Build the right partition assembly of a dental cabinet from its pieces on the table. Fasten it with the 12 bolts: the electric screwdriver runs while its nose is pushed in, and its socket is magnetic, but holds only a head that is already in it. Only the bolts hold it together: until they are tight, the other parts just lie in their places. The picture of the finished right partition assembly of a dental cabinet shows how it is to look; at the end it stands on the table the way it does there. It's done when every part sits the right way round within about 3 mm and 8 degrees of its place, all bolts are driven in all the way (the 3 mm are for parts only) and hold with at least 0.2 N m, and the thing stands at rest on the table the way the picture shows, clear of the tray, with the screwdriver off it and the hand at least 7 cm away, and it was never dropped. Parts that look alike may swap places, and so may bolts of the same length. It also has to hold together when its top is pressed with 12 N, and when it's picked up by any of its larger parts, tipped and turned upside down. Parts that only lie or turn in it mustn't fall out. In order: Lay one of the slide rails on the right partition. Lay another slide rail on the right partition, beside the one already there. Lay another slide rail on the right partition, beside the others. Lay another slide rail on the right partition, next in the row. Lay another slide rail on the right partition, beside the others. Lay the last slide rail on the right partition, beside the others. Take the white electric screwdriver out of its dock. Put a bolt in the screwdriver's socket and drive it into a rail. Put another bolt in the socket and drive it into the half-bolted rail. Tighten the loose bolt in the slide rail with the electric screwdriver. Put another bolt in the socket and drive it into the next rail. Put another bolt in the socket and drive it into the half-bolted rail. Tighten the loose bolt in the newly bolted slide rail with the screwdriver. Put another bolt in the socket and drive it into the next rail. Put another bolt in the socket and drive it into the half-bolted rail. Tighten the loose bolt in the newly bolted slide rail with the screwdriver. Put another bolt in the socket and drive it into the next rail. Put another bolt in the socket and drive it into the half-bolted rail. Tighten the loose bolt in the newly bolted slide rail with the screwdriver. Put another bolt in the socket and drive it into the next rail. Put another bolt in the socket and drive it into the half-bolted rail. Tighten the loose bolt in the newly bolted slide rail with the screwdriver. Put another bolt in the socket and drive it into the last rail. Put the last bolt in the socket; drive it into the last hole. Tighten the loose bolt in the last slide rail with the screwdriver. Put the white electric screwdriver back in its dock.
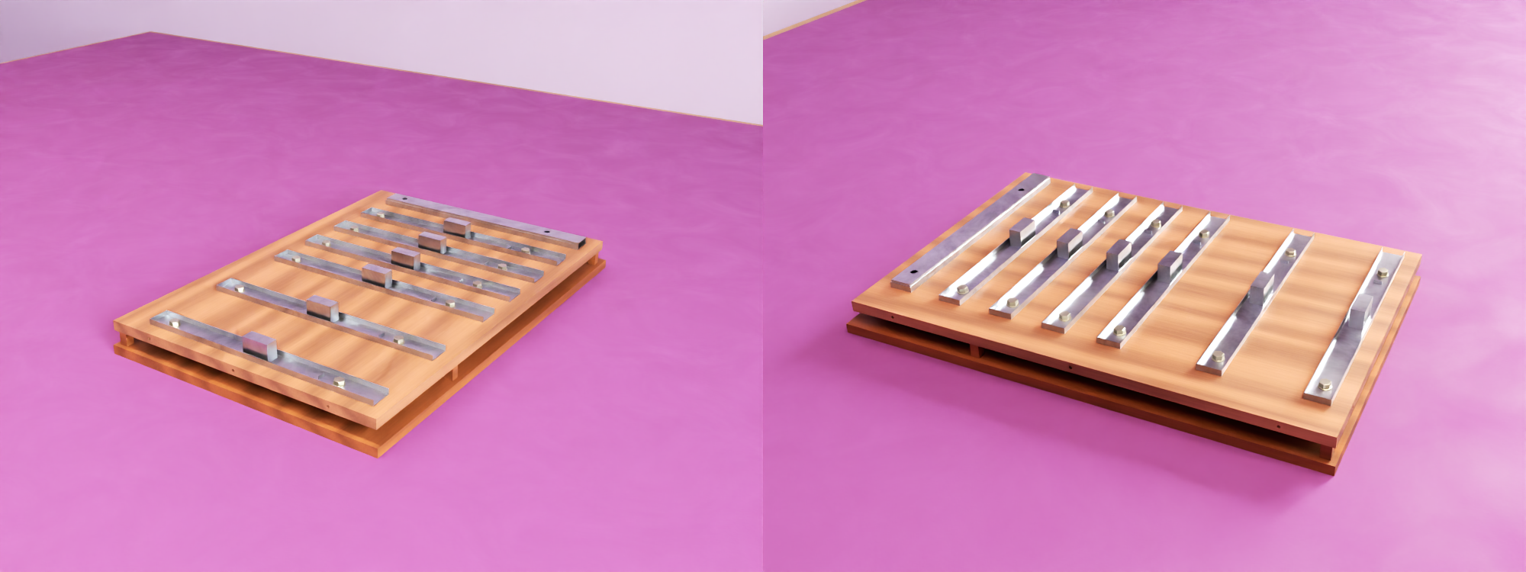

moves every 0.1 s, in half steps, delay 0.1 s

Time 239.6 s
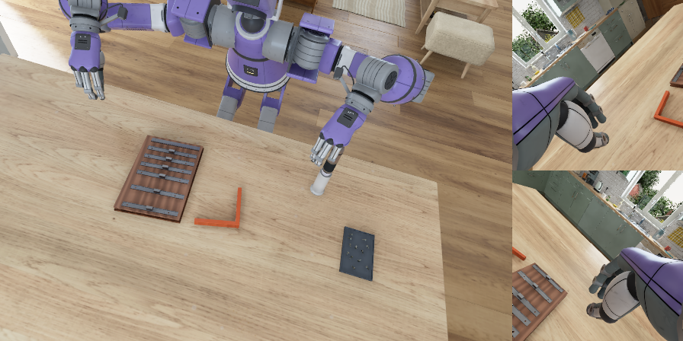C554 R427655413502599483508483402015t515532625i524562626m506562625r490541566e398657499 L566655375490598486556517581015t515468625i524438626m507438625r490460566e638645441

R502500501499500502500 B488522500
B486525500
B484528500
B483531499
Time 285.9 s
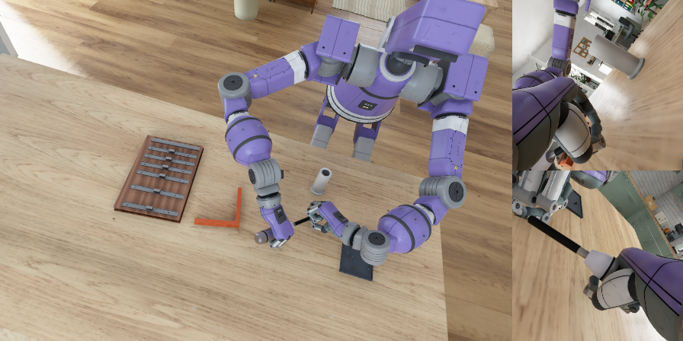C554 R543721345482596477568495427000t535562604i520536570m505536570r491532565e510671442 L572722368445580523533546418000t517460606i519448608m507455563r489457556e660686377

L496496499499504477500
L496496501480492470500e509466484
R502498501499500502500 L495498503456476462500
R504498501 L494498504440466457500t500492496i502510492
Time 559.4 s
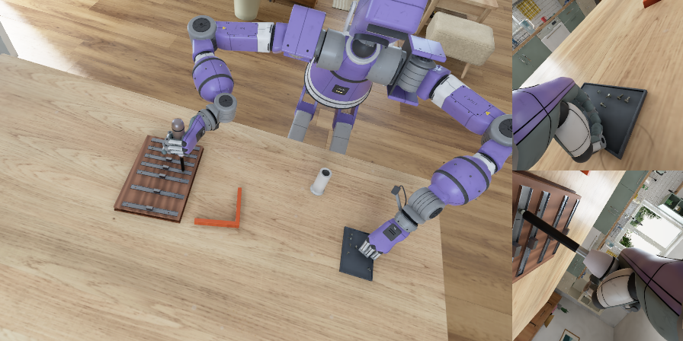C554 R458687400401509490511507401000t536564602i520537569m505536569r491532563e481663499 L618728347496600497579505561000t518460607i519447609m506456574r490460566e695650401

L498484499t501497497i501506496m500500497r500500497
Li501505497
Lm500500497r500500497
Ri501509486 Lt500495498m500500497r500500497
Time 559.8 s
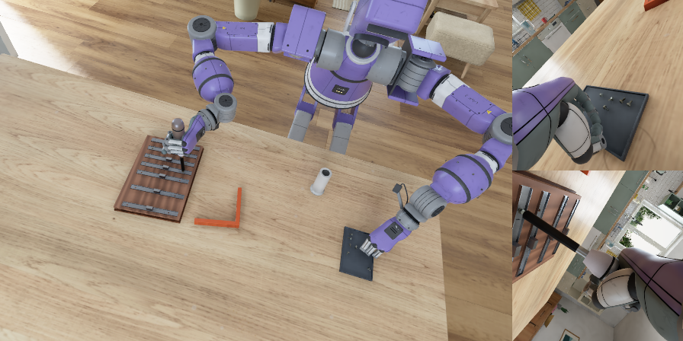C554 R458687401401509490511507401000t536564602i520537569m506536569r491532563e481663499 L618726347496600496579505561000t518461606i520448608m506456571r490460563e696649402

Lm500500497
Rm500507490 Lm500500497r500499497
Lm500500497r500499497
Lm500500497
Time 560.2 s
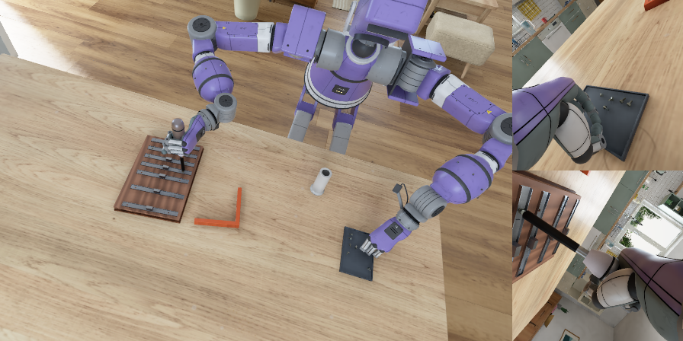C554 R458687401401509490511507401000t536564602i520537569m506536569r491532563e481663499 L618726347496600496579505561000t518461606i520448608m506456567r490459559e696649401

Lm500500497r500499497
Rm499508490 Lm500500497
Lm500499498
Lr500499499
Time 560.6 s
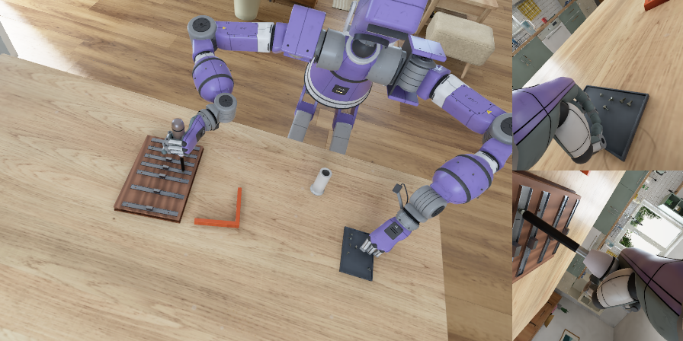C554 R458687401401509490511507401000t536564602i520537569m505536569r491532563e481663499 L618726347496600496579505561000t518461606i520448608m506455563r490457556e696649401

Lm500499499
hold
Ri502509487r498510492
Rm500507489
hold
Rr499510492
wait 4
Rm501507489
hold
Rr500510492
Ri501509487
hold
hold
hold
R503498499m500508490 L500498500503500499500
R506496496499498496500 L498494499506500489500
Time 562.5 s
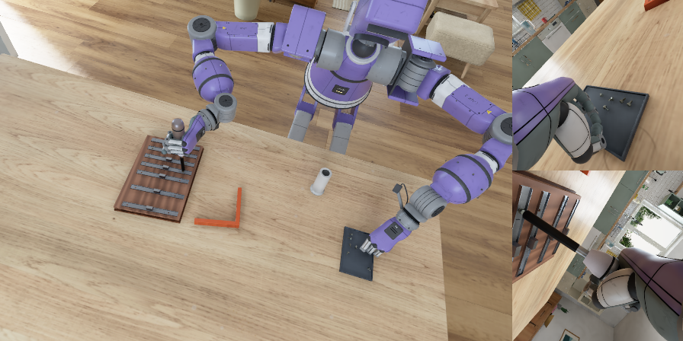C554 R458687400401509490511507401000t536564602i520537569m506536569r491532563e481663499 L618726347496600497579505561000t518461606i520448608m506455563r490457556e695649401

R511494487501494490500 L492488499509502480500
R522490471502486482500r499510492 L480478504510506476500
R535490457502480473500m499507489 L470466509508514477500
R549494440504474468500 L455456517501526485500
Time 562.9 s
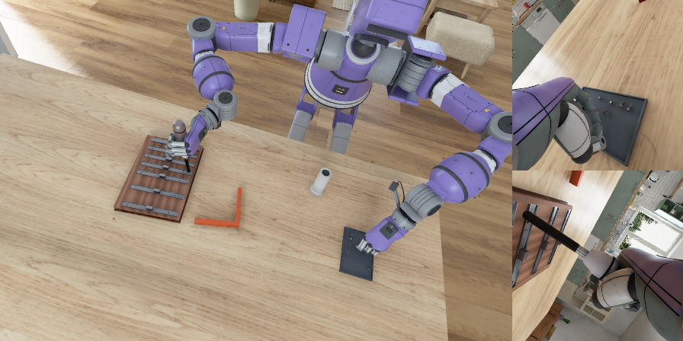C554 R463686394404521481520507402000t536564602i520537569m506536569r491532563e481663497 L614721348512599503582488556000t518461606i520448608m506455563r490457556e688644397

R555500430506470464500 L442456523494538494500e466476487
R561510423508468463500e502522454 L432468528490546499500
R562520426510470463500 L426482533489550501500e463498486
R564530428511472466500e507532441 L425496534489552501500
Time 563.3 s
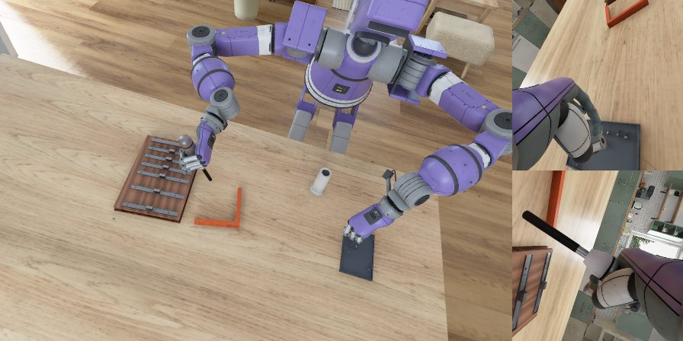C554 R477690378419546464542505410000t536564602i520537569m505536569r491532563e482668487 L601715354515599493595488528000t518461606i520448608m506455563r490457556e680642394

R562522428510474470500 L425492530488552504500e459506484
R568534428513472468500 L430506534490554505500
R566522427512474470500 L427496529487554508500
R569532432516476471500m500508490 L428508533489552509500
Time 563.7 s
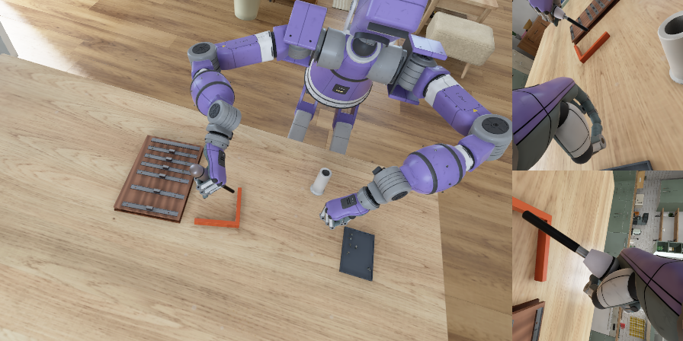C554 R491696362438565455559501419000t536564602i520537569m505536569r491532563e485673473 L584714360505598480599493490000t518461606i520448608m506455563r490457556e672645391

R569528430515476473500 L424508532488552511500
R573528431516476476500r498510493 L429518529490550511500e455538489
R577528433516476476500 L434528527489548513500
R577530439518478478500m501507490 L444534515489540513500
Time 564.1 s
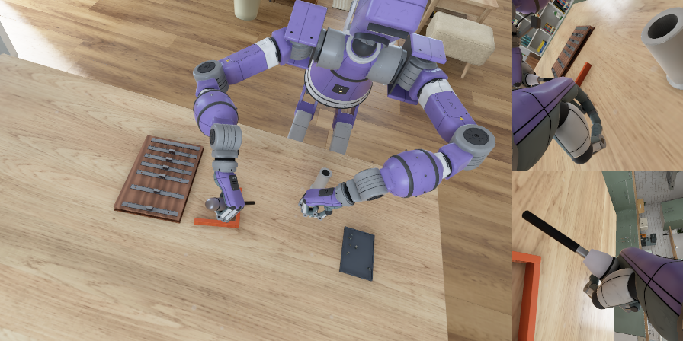C554 R507703347459579455572498431000t536564602i520537569m505536569r490533563e493676455 L568717366488596473589498455000t518461606i520448608m506455563r490457556e662654389

R579532440518478478500 L451536507492532512500
R580534442517478480500 L463530496495520509500
R576536447518478483500 L476520490497508508500
R569538457518482485500r500509492 L489508490497502509500
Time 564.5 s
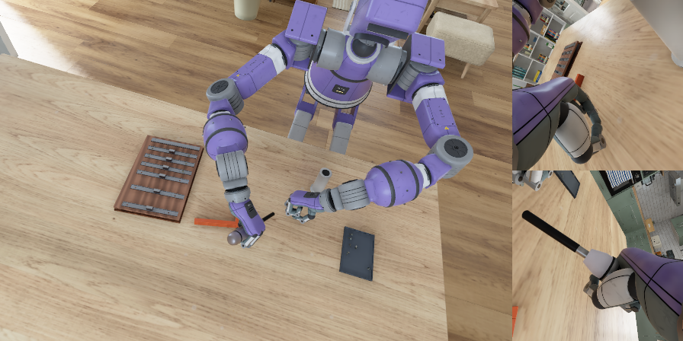C554 R525712335478590462582496443000t536564602i520537569m506536569r490533563e507677437 L559723366477593472581502441000t518461606i520448608m506455563r490457556e655663389

R563536470515486488500 L499504491496500511500
R549530485509490490500
R532522498506494496500 L500500500
R520516504503496497500m500507489
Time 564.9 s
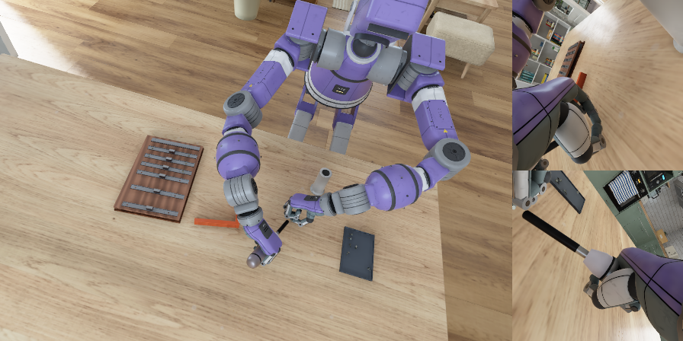C554 R536719331488594468586494450000t536564602i520537569m506536569r491532563e518677429 L559724365473592471580505441000t518461606i520448608m506455563r490457556e657665389

R509510505
R503502503500500500500
hold
hold
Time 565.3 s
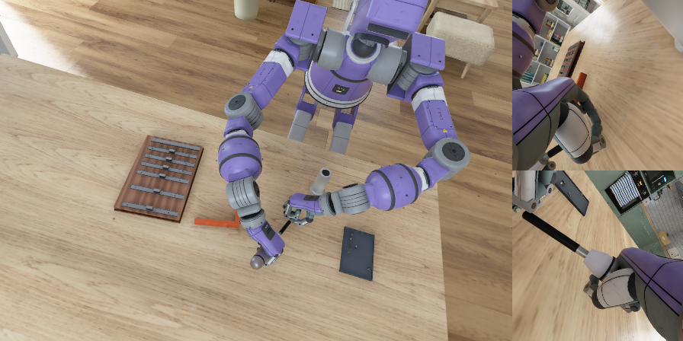C554 R537720332488594468587494451000t536564602i520537569m506536568r491532563e518678429 L559724365473592471580505441000t518461606i520448608m506455563r490457556e656665389

hold
R500498500
Rm499508490 Lt501496497
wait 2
Lt501496498
hold
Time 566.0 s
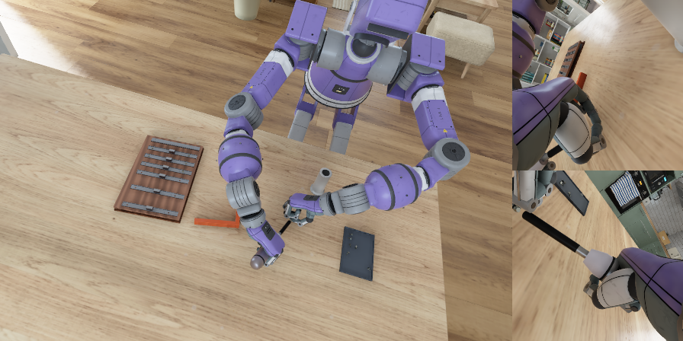C554 R537720331488594468587494451000t536564602i520537569m505536568r491532563e518678429 L559724365473592471580505441000t518461606i520448608m506455563r490457556e656665389

hold
Ri502509487
Rm500507490
hold
hold
hold
Rm501508490
hold
Rr499510493
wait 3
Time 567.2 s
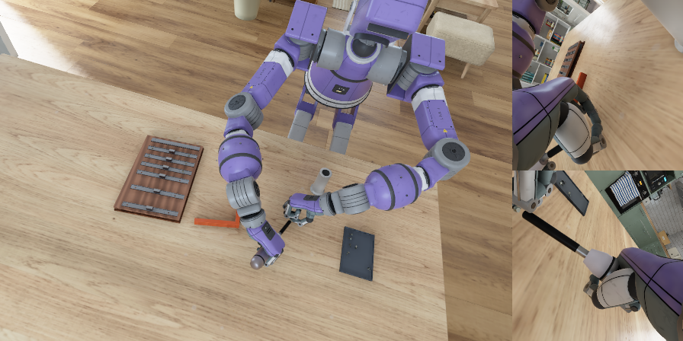C554 R537720331488594468587494451000t536564602i520537569m506536569r491533563e518678429 L559724365473592471580505441000t518461606i520448608m506455563r490457556e656665389

Ri501509487m500507490
L500500500499502504500t501494497i501505497
L498496499499508527500t501491495i501509494m500500501r500500501
Rr498509492 L498494499502516551500t501489494i501510493
L502496494504518564500e537610535
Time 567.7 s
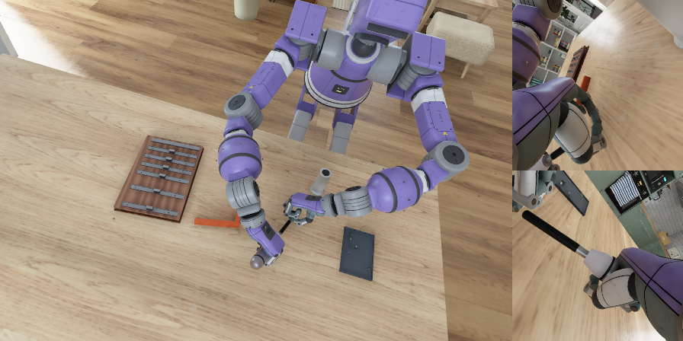C554 R537720332488594468587494451000t536564602i520537569m506536569r491533563e518678429 L558723365454585473574520436000t518461606i521449608m506455563r490457556e661675391

Rm499507490 L501500490504514564500t502489494
L501500490504508546500m500500499r500500499
L498498493503504524500
L497498495503502509500
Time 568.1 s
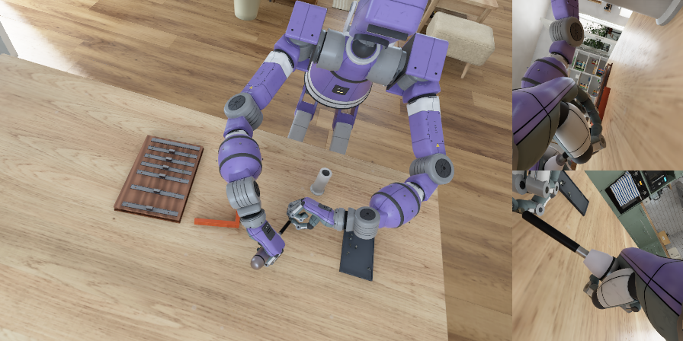C554 R537720331488594468587494451000t536564602i520537569m505536569r490532563e517679429 L557721363427565480559544432000t518460606i520448608m506455563r490457556e662690398

Rr500510492 L497500497
L498498499503502497500
Rm500507490 L498498499504504493500
L499500497511508487500
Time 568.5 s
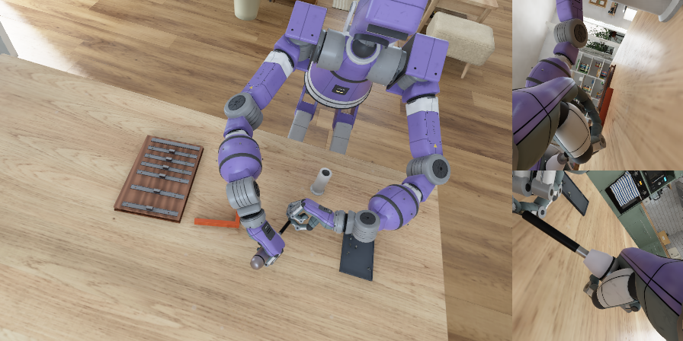C554 R537720331488594468587494451000t536564602i520537569m505536569r491533563e518679429 L556721363428567483558545432000t518460606i520448608m506455563r490457556e660690397

Rm501507490 L497500497519512481500
L497498497522514478500
L499496497520514477500
L499496497518512478500
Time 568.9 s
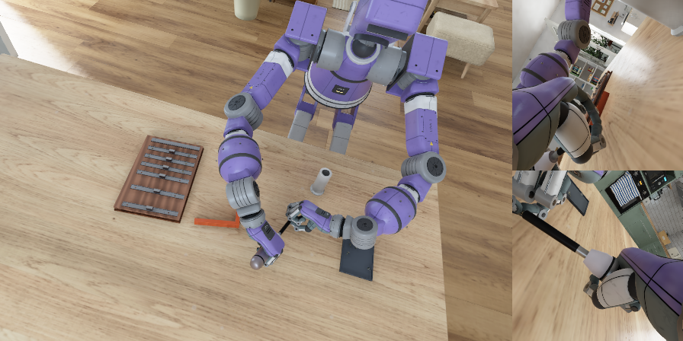C554 R537720331488594468587494451000t536564602i520537569m506536569r491532563e518679429 L556722363437578500558546433000t518460606i520448608m506455563r490457556e650684394

L497496497517510480500
L497496497511506478500
L496494499504502476500e471464493
Ri501509488 L496494499487488462500
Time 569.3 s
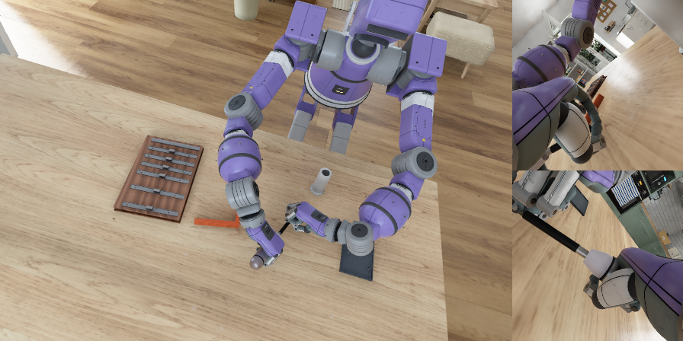C554 R537720331488594468587494451000t536564602i520537569m506536569r491533563e518678429 L556721363454588508564540434000t518460606i520448608m506455563r490457556e641678392

L496496501470476450500
L493496502460468443500
L492496504454464436500e482388486
Rm500507490 L491498503450462433500
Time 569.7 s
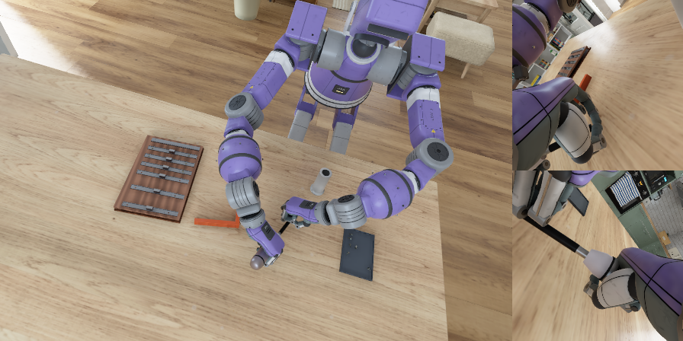C554 R537720331488594468587494451000t536564602i520537569m506536569r491533563e518678429 L557722362492597479583495445000t518460606i520449608m506455563r490457555e644661389

L493500502450462433500
L496502499461470447500
Ri502509487 L499500497481486475500e448468519
Re495496503
